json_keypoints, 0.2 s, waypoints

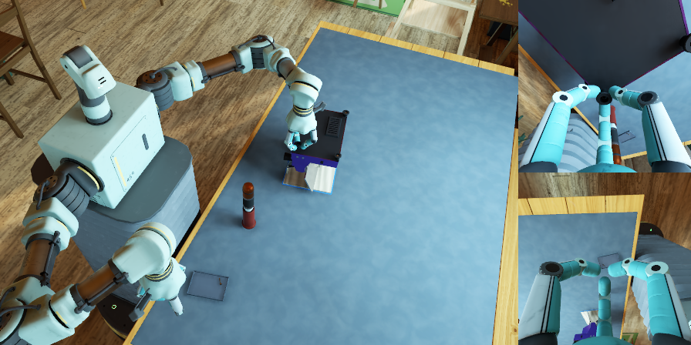R 393 -307 1075, 0 0 -100, -85 52 0, 14, tips 0 -15 132, 13 7 133, -13 7 132. L 474 334 976, 0 -1 -100, 100 4 0, 16, tips 0 16 146, 14 -8 146, -14 -8 146. Base. Camera 725 -583 2034, -24 57 -79, 92 40 1
{"right": {"points": [393.4, -307.3, 1194.8, 407.7, -316.0, 1074.8, 379.1, -298.5, 1074.8], "thumb": [0.0, -15.1, 132.5], "index": [12.7, 7.3, 132.6], "middle": [-12.6, 7.3, 132.5]}, "left": {"points": [473.9, 334.9, 1096.2, 491.8, 334.9, 976.1, 455.6, 333.3, 976.2], "thumb": [0.0, 15.6, 145.9], "index": [14.4, -8.1, 146.1], "middle": [-14.0, -8.2, 145.9]}, "base": [0.0, 0.0, 0.000]}

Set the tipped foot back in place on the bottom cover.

{"right": {"points": [393.4, -307.6, 1194.7, 407.8, -316.2, 1074.7, 379.1, -298.6, 1074.7], "thumb": [0.0, -14.4, 132.6], "index": [12.8, 7.3, 132.5], "middle": [-12.7, 7.3, 132.4]}, "left": {"points": [464.1, 323.8, 1112.9, 474.5, 323.6, 992.9, 453.1, 322.6, 992.9], "thumb": [0.0, 10.8, 143.9], "index": [7.3, -5.3, 143.2], "middle": [-8.3, -4.5, 142.9]}, "base": [-0.1, -0.2, 0.000]}
